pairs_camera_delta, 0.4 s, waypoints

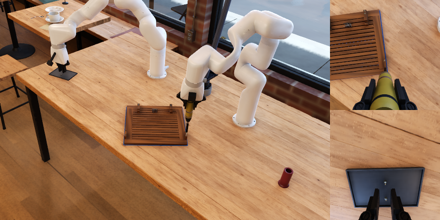R -638 -261 2097, -4 78 63, -90 -29 31, 20. L 116 -28 1560, -4 62 78, 99 10 -3, 33. Camera 1137, 6 -80 -60

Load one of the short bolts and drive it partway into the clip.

R: position x=+0 y=+4 z=+3 grip=-8 | L: position x=-1 y=+3 z=+1 grip=-33
